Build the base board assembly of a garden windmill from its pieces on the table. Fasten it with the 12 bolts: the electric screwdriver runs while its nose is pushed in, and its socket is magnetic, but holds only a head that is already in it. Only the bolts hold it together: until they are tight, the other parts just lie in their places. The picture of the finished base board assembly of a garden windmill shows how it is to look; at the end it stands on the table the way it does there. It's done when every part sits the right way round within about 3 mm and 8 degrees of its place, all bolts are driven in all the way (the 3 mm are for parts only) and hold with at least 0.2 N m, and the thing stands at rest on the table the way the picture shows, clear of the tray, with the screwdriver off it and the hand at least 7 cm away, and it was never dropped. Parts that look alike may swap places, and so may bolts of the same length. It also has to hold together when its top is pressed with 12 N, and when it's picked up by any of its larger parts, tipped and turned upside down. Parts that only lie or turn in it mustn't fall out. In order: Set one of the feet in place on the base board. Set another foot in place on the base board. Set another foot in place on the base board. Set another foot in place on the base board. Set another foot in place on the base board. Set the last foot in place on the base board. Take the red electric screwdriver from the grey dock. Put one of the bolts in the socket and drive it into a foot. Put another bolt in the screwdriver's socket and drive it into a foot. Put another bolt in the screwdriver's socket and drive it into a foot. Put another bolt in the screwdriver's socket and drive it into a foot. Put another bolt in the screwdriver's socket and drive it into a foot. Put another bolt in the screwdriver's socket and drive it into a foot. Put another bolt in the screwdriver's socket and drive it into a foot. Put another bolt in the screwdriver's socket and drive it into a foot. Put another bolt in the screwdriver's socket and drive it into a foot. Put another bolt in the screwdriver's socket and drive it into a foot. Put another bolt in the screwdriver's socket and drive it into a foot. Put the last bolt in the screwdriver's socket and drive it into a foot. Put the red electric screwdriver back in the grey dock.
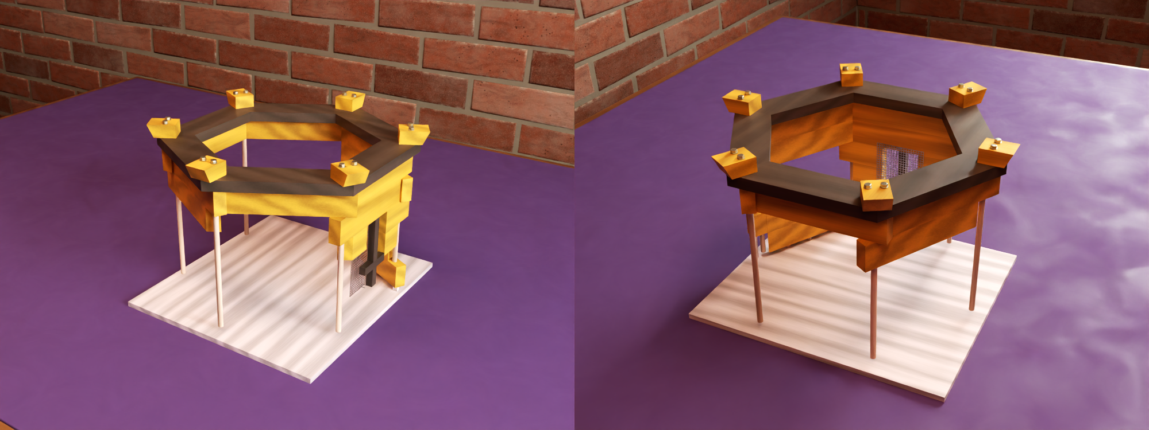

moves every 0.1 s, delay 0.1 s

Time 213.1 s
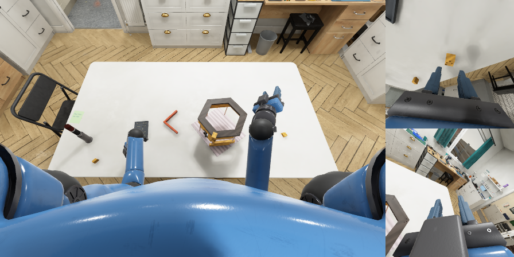C564 R579629357544520587565425484040e547651234 L398733310460586469560500420040e438652256 E500564

R532467514523503524500
R533467514523501523500 L500500500
R532468514522500522500
R529470513520500520500
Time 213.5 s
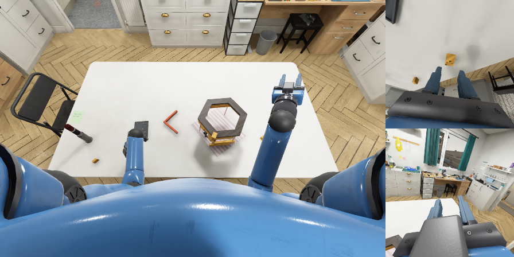C564 R593614364543505590585464462040e547652245 L398733310460586470560500420040e438652256 E500564

R525474510518500516500
R517482507512499511500
R510489503507499507500
R504495501
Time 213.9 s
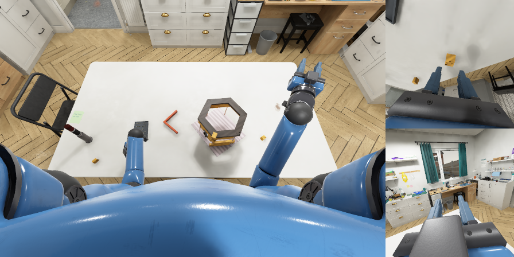C564 R603604368542493590590494457040e551652255 L398733310460586469560500420040e438652256 E500564

hold
hold
hold
hold
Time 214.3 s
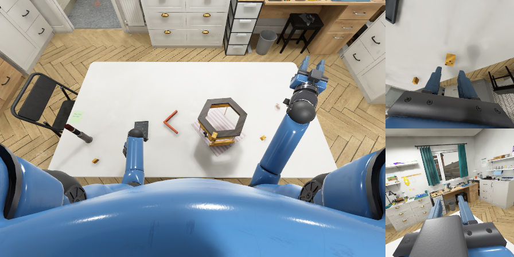C564 R605602369542491590591500458040e552651256 L398733310460586470560500420040e438652256 E500564

hold
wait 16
L500501500
L500503501
L499507501
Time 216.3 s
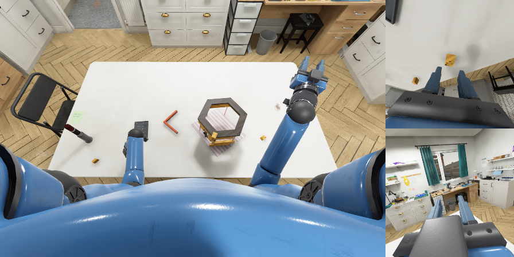C564 R605602369542491590591500458040e552651256 L398733310460586469560500420040e438652256 E500564

L500512501
L500514501
L500514501
L500512501
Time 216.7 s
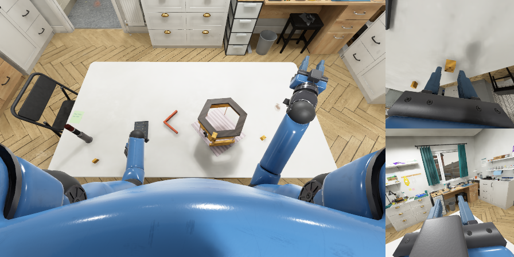C564 R605602369542491590591500458040e552651256 L398737311460586469560500420040e437651259 E500564

L501509500
L500505500
L500503500
hold
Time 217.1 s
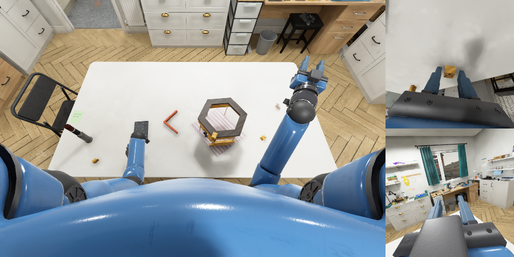C564 R605602369542491590591500458040e552651256 L398742311460586469560500420040e437651261 E500564

hold
L500500499500500499460
hold
L500499500500500500500
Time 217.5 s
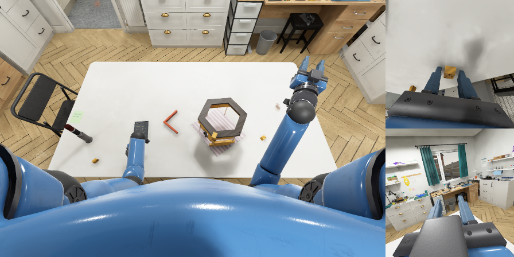C564 R605602369542491590591500458040e552651256 L398742311461587469560499420039e436651261 E500564

hold
L500500500
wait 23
L500499500
L500496500
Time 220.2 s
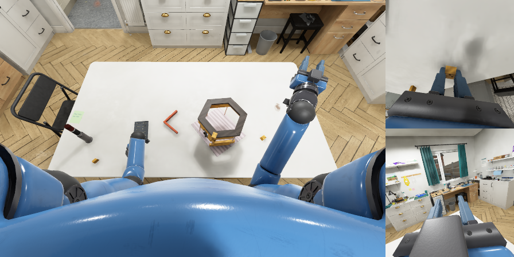C564 R605602369542491590591500458040e552651256 L398742311460587469560499420023e436651261 E500564

L500493500
L502487501500501499500
L506482502500501498500
L514480505500502495500
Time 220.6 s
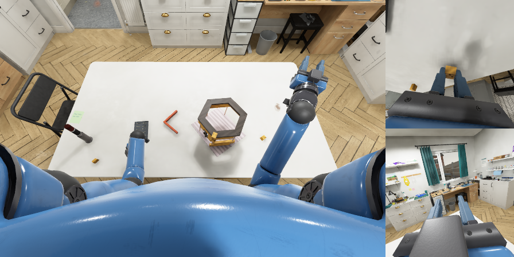C564 R605602369542491590591500458040e552651256 L398739311461587470560499420023e437651259 E500564

L523479508500503491500
L533480511501505487500
L541481513501506484500
L545482515500507482500
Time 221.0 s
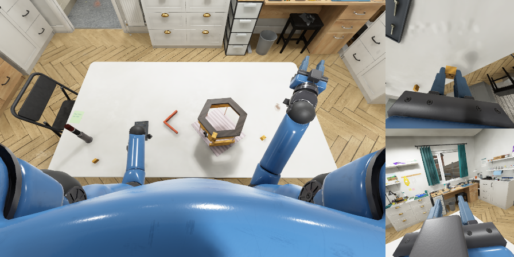C564 R605602369542491590591500458040e552651256 L406731314468591472556494418023e438652255 E500564

L547483516501508481500
L548482517501508480500
L548480518501509480500
L548480518501509480500
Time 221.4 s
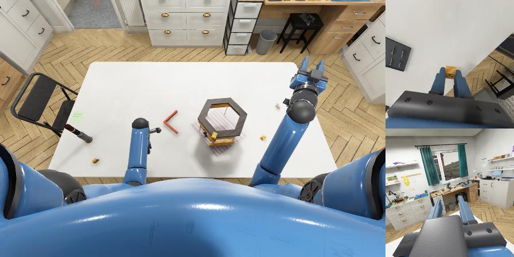C564 R605602369542491590591500458040e552651256 L428722321493597476541481411023e439651257 E500564

L549482517502509481500
L549482517502509481500
L548481516502509480500
L548480515502510480500
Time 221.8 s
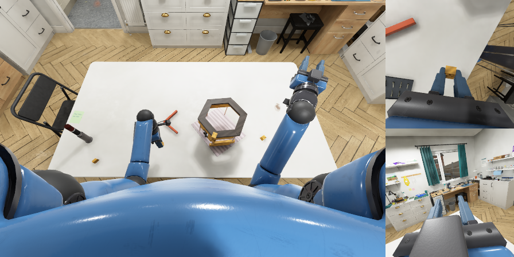C564 R605602369542491590591500458040e552651256 L447715328514596478524475406023e440651262 E500564

L548480514502510480500
L547480515502510480500
L547480516503509480500
L547480516503509480500
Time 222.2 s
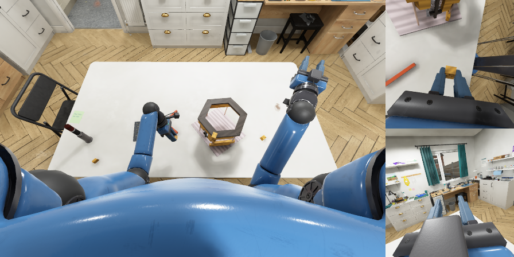C564 R605602369542491590591500458040e552651256 L470705335541588476499474403023e441649269 E500564

L547479516503510479500
L547478517503510479500
L547478517503509480500
L547479517503509480500
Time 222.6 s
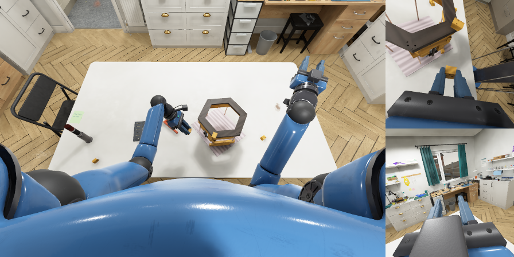C564 R605602369542491590591500458040e552651256 L491696342562573472477482404023e444646279 E500564

L544482516503508481500
L537487513503507484500
L530492509502505487500
L519499505501503491500
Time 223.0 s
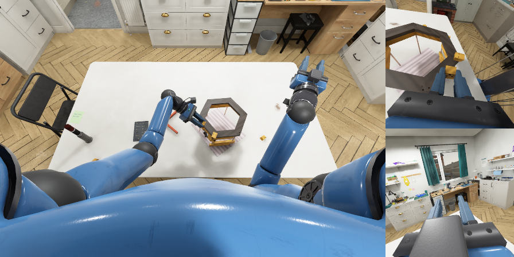C564 R605602369542491590591500458040e552651256 L509688348575556465461495408023e449640292 E500564

L509505502501501495500
L502506501
L500504500
hold
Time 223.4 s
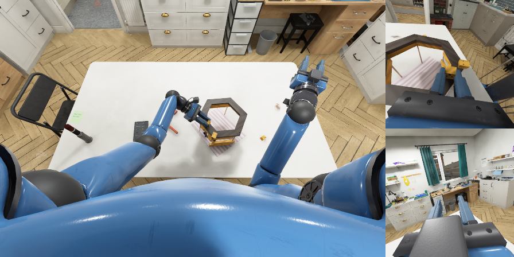C564 R605602369542491590591500458040e552651256 L515689350579549464459500409023e451637296 E500564

L500501500
hold
hold
hold
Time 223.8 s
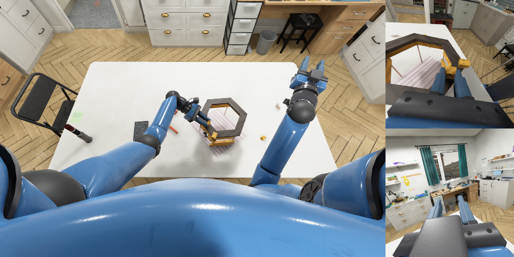C564 R605602369542491590591500458040e552651256 L515690350579549464459500409023e451637296 E500564

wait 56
L500500499
L500501499
L500504500501501500500
L500506500
L500505500
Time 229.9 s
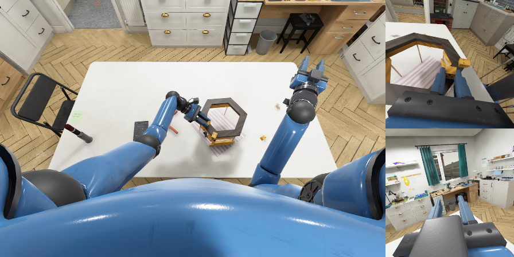C564 R605602369542491590591500458040e552651256 L515691350579549464459500409023e451636297 E500564

L500504500
L500503500
L500502499
hold
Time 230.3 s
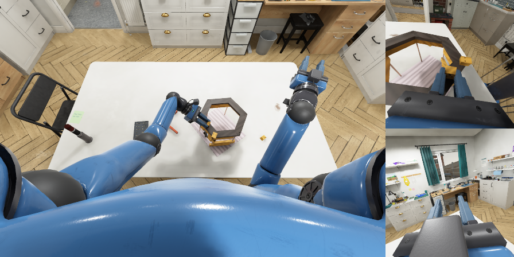C564 R605602369542491590591500458040e552651256 L515693350579550464458500409023e452636298 E500564

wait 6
L500501499500500501516
hold
L500501499500500500500
hold
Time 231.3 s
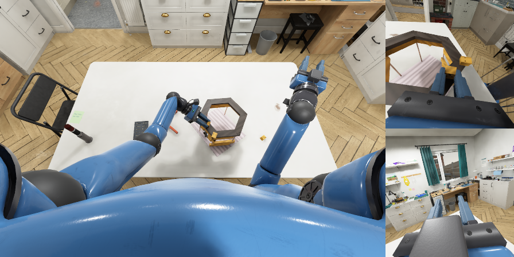C564 R605602369542491590591500458040e552651256 L515693350579550464458500409023e452636298 E500564

hold
hold
L500500500
hold
hold
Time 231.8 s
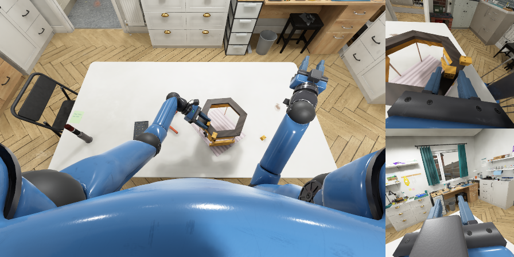C564 R605602369542491590591500458040e552651256 L515693349579550464458500409039e452636298 E500564

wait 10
L500497500
L501494500
L501487500
L500481499
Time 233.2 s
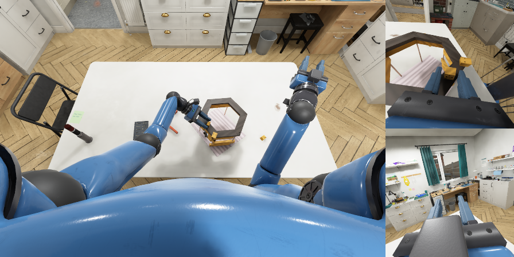C564 R605602369542491590591500458040e552651256 L515692350579550464458500409039e452636297 E500564

L499476499501500501500
L500475499501500503500
L501480499503500509500
L503487499507500515500
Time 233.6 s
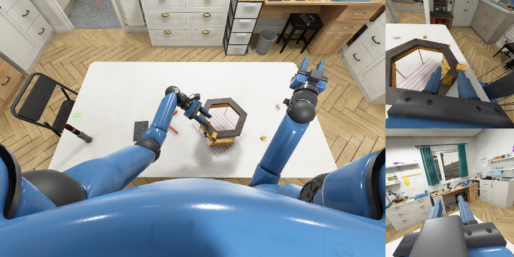C564 R605602369542491590591500458040e552651256 L515682350577554465458500409039e451639293 E500564

L504495498510500521500
L504501499512500526500
L503504499513500529500
L503505499514500531500
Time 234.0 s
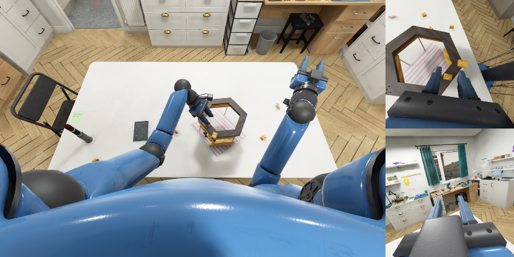C564 R605602369542491590591500458040e552651256 L516680349553582476458500409039e455640289 E500564

L502504499514500531500
L502502499514500531500
L501501500513500528500
L501501500511500525500
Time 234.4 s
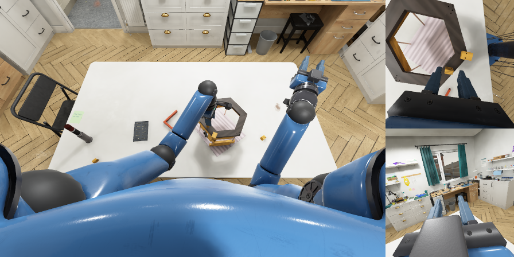C564 R605602369542491590591500458040e552651256 L517681349510599496458500409039e466639287 E500564

L500500500508500519500
L500499500505500512500
L499499500503500506500
hold
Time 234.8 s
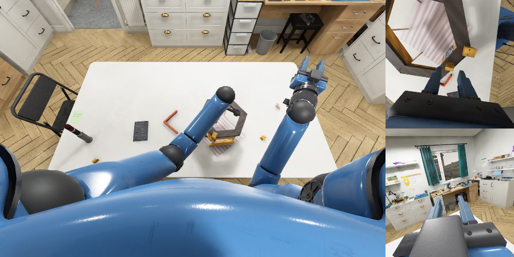C564 R605602369542491590591500458040e551651256 L517681349485599506459500409039e473636286 E500564

hold
L500500500
hold
hold
hold
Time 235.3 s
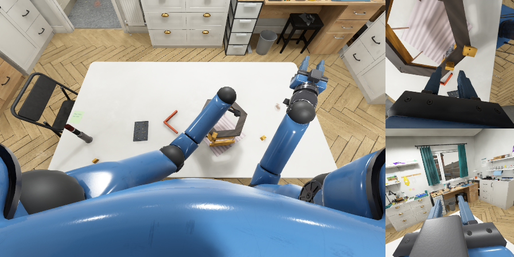C564 R605602369542491590591500458040e552651256 L517681349484599507459500409039e474636285 E500564

hold
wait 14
L500501500
L500504499
L501508499500499501500
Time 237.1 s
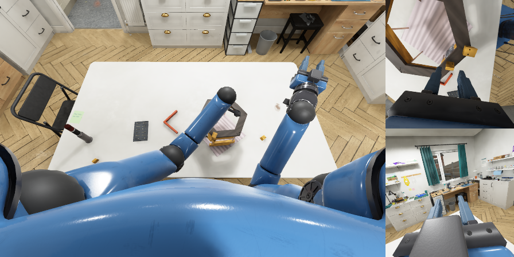C564 R605602369542491590591500458040e552651256 L517682349484599507459500409039e474636285 E500564

L501512499
L501514499
L500517499
L500515500
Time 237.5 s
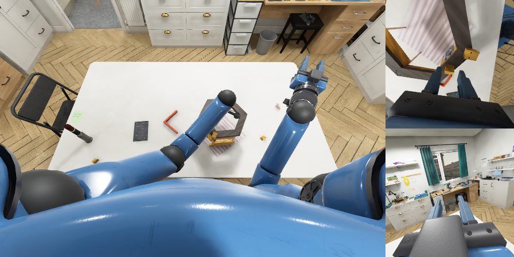C564 R605602369542491590591500458040e552651256 L518687348483598507459499409039e474636285 E500564

L500511500
L500508500
L500505500
L500502500
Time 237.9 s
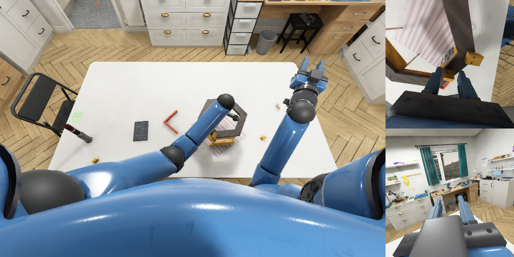C564 R605602369542491590591500458040e552651256 L518692348483598507459499409039e474636285 E500564

hold
L500500500500500500460
hold
hold
hold
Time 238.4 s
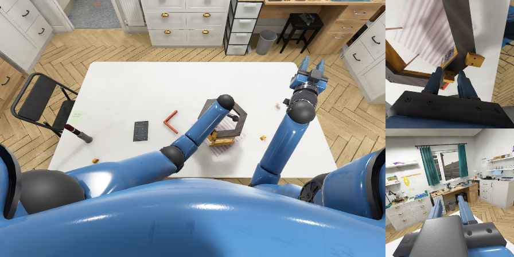C564 R605602369542491590591500458040e552651256 L518693348483598506459499409039e474636285 E500564

hold
hold
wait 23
L500498500
L499495500
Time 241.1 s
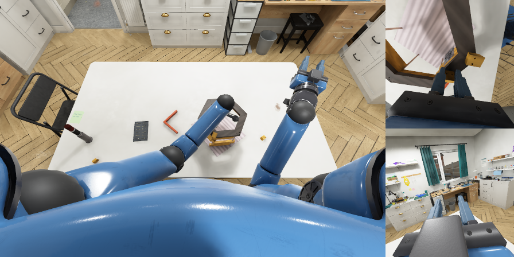C564 R605602369542491590591500458040e552651256 L518693348483598506459499409023e474636285 E500564

L499491500500500499500
L499487500500500498500
L498485502499498495500
L496487503498497489500
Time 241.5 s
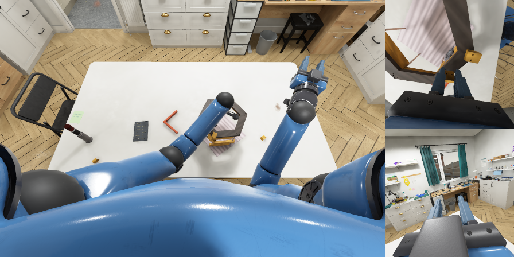C564 R605602369542491590591500458040e552651256 L518688349486599507460500409023e473637285 E500564

L495491504497495481500
L493497505496493475500
L492501507495492471500
L492502508495492468500
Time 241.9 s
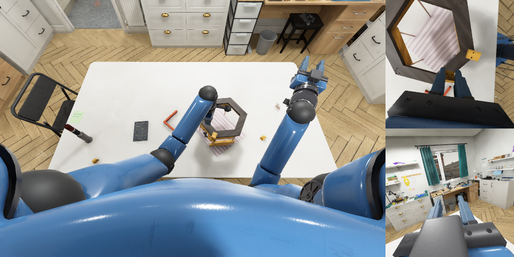C564 R605602369542491590591500458040e551651256 L515686351516599501469507405023e465640284 E500564

L492500509495492467500
L491500509495492468500
L491500509495492468500
L491499510495492468500
